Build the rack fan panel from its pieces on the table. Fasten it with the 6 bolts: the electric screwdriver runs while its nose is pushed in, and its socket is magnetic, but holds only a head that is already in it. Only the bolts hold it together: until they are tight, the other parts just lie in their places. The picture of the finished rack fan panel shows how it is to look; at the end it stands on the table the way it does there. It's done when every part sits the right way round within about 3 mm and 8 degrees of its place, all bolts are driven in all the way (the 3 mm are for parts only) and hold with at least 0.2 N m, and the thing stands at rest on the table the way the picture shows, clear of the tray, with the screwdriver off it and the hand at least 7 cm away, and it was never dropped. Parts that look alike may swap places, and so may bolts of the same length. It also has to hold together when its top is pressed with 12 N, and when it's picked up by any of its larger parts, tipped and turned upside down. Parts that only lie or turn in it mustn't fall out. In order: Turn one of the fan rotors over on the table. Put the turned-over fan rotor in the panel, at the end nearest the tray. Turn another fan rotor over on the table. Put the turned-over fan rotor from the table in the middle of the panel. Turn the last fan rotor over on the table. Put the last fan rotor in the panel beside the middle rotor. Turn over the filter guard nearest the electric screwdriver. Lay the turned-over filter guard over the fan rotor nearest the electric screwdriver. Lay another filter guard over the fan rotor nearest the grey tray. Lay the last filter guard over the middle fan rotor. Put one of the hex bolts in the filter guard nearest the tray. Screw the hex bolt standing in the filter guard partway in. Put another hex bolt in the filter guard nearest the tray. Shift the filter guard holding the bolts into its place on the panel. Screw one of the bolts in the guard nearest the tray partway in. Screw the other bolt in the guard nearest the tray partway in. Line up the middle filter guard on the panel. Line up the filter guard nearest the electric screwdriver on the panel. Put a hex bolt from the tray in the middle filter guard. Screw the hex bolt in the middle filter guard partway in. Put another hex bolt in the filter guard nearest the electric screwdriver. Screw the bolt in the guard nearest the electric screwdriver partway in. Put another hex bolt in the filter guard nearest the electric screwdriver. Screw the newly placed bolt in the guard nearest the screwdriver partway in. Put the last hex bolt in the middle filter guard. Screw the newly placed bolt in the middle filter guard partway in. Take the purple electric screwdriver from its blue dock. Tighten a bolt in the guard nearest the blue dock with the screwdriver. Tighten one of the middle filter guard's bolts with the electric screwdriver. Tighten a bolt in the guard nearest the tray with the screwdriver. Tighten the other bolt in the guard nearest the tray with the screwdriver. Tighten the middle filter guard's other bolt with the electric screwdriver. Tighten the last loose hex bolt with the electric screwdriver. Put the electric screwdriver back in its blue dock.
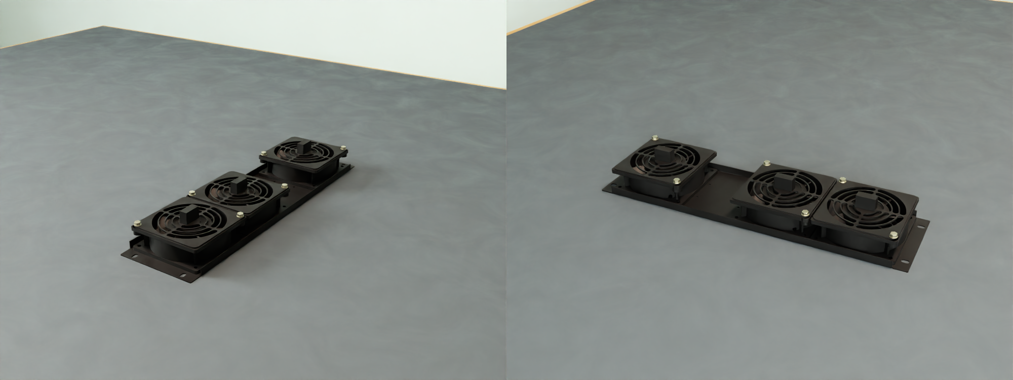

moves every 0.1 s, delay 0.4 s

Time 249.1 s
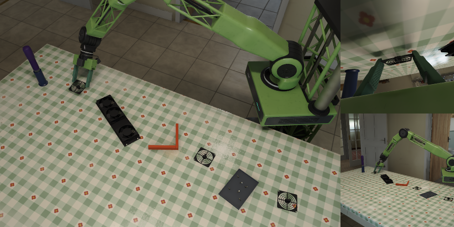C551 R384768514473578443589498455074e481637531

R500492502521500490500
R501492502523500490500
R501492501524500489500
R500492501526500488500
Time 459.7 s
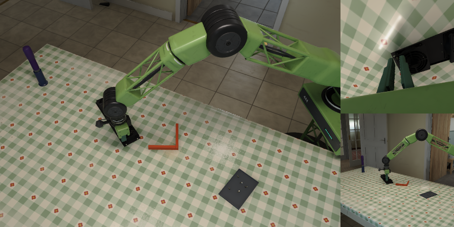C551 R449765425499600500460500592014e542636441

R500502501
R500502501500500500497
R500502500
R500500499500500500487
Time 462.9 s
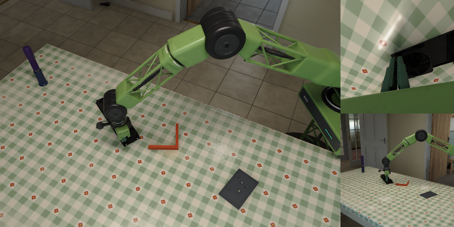C551 R449768425500600500460500592004e541637440

R500502500500489500500
R500501500500479500500
R500501500500469500500
R500501499500462500500
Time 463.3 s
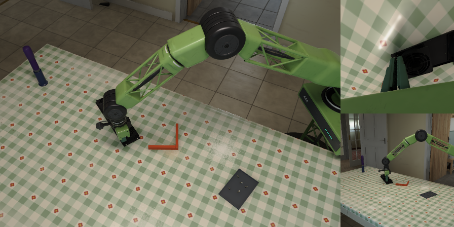C551 R448768425500600500460500592004e541638440

R500501499500459500500
R500501499500459500500
R500501499499459500500
R501501499499458500500
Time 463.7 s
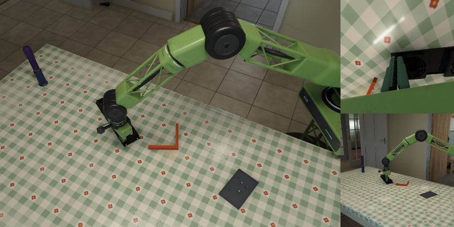C551 R449768425500600500436500577004e541637440

R501501500500458500500
R501501500500459500500
R500502499500459499500
R500502499500459499500
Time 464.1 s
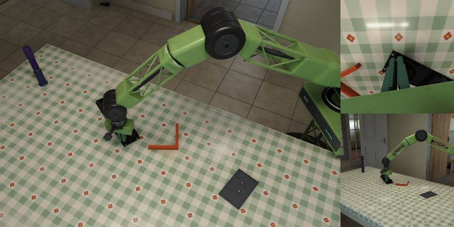C551 R449768425500600499402500518004e541637440

R501502500500459500500
R501502500500459500500
R501502500500459500500
R501502500500458499500
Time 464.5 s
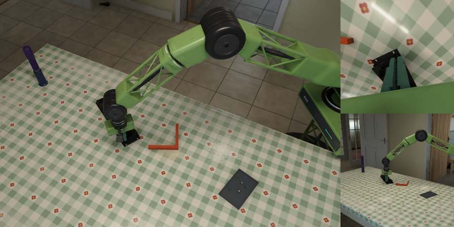C551 R450768426500600499406500465004e541637440

R501502500500458500500
R501502500500459500500
R501502500500459499500
R500502500500459499500
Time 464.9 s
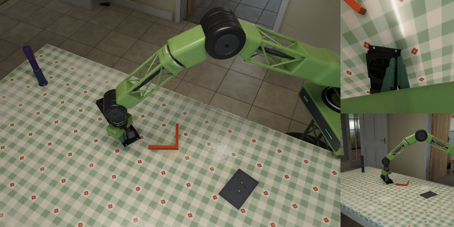C551 R450768426501600499450499413004e541637440

R500502501500459500500
R500502501500459500500
R501502501500459500500
R501502501500459500500
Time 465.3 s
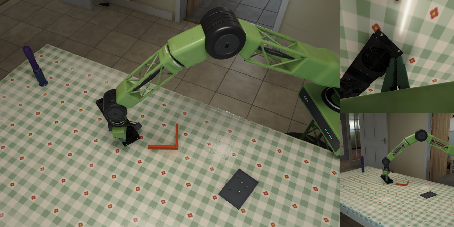C551 R450768427502600499510499400004e541637440

R501502501500459500500
R500502501501459500500
R500502501501458500500
R499502501500458500500
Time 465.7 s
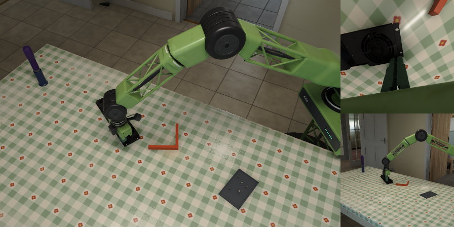C551 R449768427502600499559499419004e541637440

R499502501500459500500
R499502501500459501500
R499502501500459501500
R499502501500459500500
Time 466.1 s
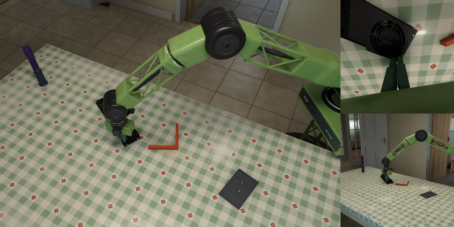C551 R449768427501600500597499476004e541637440

R498502501501459500500
R498502501500459501500
R499502501500459501500
R500502501500459500500
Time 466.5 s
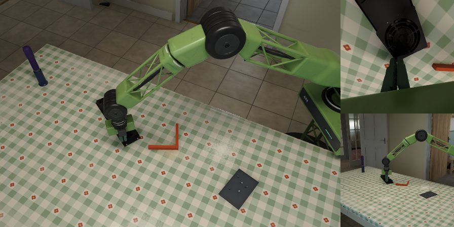C551 R448768427501600500593499537004e541637440

R500502501500460500500
R500502501500465500500
R500502501500474500500
R500502501500494500500
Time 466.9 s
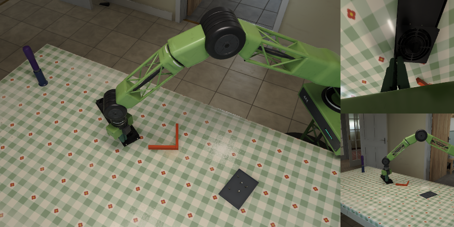C551 R448768426500600500561500579004e541637440

R500502501500514500500
R500502501501529500500
R500502501501538500500
R500502501500541500500
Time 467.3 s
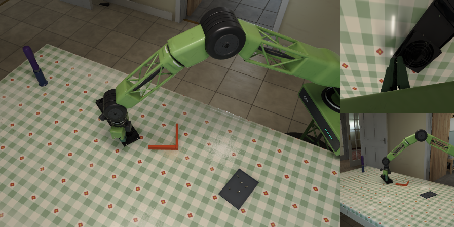C551 R448768426500600500514500599004e541637441

R500502500500542500500
R500502500500542500500
R500502501500542500500
R500502501500542499500
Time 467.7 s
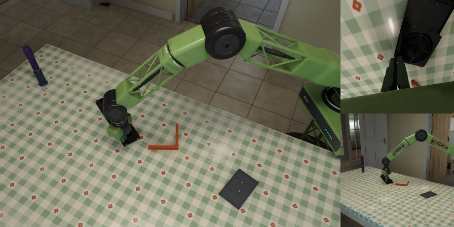C551 R448768426500600501555500584004e541637440

R500502501500542499500
R499502501501542500500
R499502502501542500500
R500502501500542500500
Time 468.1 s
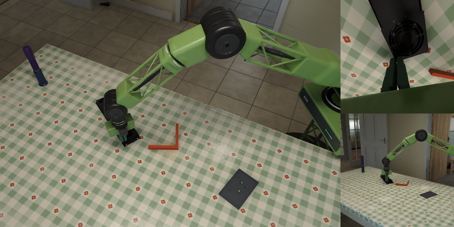C551 R448768427500600500593500538004e541637441

R500502501500538500500
R500502501500531500500
R500502501500521499500
hold
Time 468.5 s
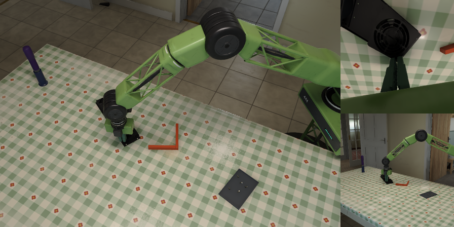C551 R448768427501600500598499478004e541637440

R501502501500503500500
hold
hold
hold
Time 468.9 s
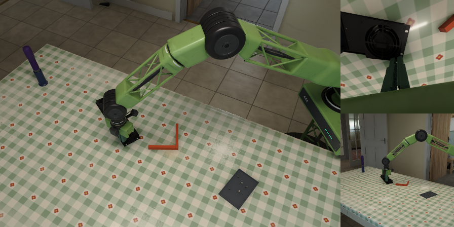C551 R449768427502600500582498443004e541637440

R500502501
hold
hold
hold
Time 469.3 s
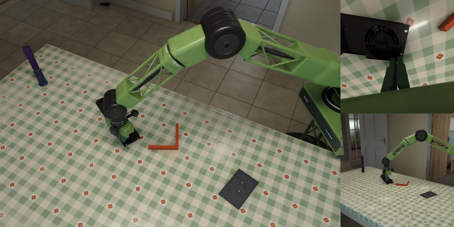C551 R449768427501600500582499443004e541637441

hold
hold
R500502501501502500500
R500503501501509500500
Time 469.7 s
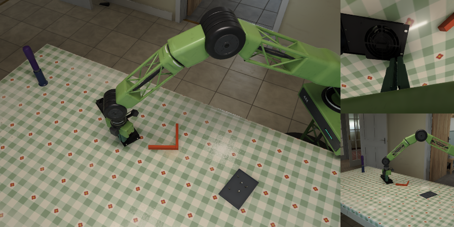C551 R449768427501600500582499443004e541637441

R500503501500519500500
R501502501500530500500
R501502501500538499500
R501502500500542499500
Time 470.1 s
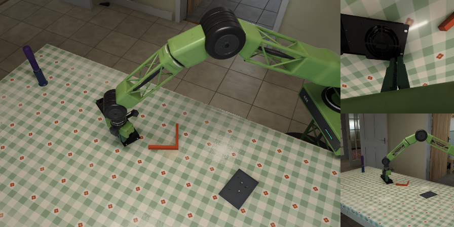C551 R449768427501600500581499442004e541637440

R500502500500543500500
R500502500500543500500
R500502500500543500500
R500502500500543500500
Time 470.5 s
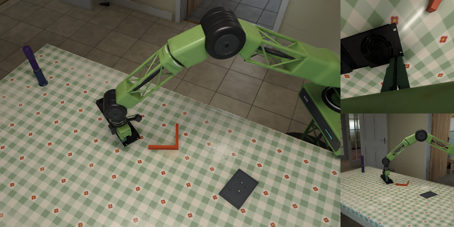C551 R449768427502600499546499411004e541637441

R500502500500543500500
R500502499500543500500
R500502499500543500500
R500502499499542500500
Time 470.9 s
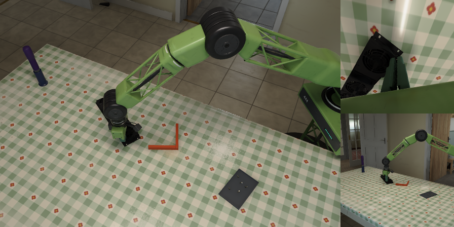C551 R450768427501600499485499401004e541637441

R500501499499542500500
R500502499500543500500
R499502499500543500500
R499502498499543500500
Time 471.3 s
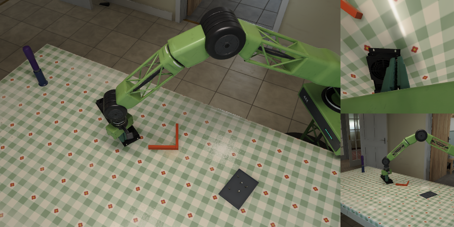C551 R450768426501600499430500429004e541637440

R499502498499543500500
R500502498500542500500
R500502499500542500500
R499502498500543500500
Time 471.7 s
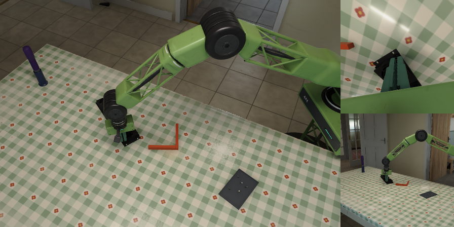C551 R450768426500600499401500483004e541637440

R499502499500543500500
R500502499500542500500
R500502499500540500500
R500502499500534500500
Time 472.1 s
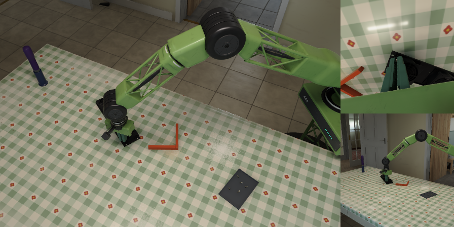C551 R449768425500600499410500544004e541637440

R499502500500525500500
R499502500499513500500
hold
R499502500500501501500
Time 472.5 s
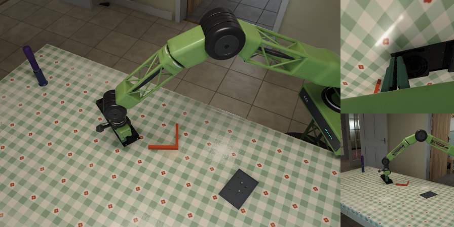C551 R449768425500600500451500587004e541638440

hold
hold
hold
hold
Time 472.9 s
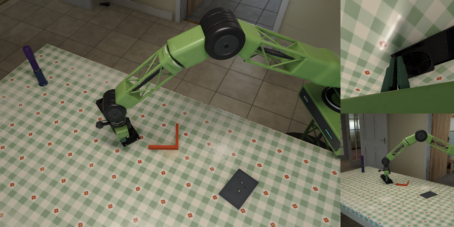C551 R448768425500600500467501594004e541638440

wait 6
R500501500
R500500500
hold
R500500500500500500514
R500500500500500500505
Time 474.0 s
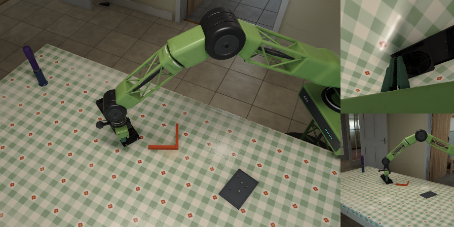C551 R448768425500600500467500594004e541638440

hold
hold
hold
hold
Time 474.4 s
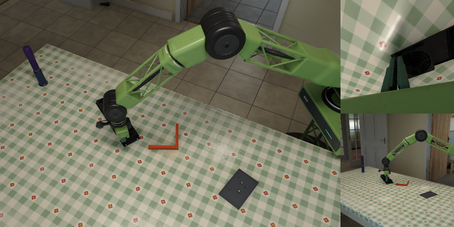C551 R448768425500600500467500594008e541637440

hold
hold
hold
hold
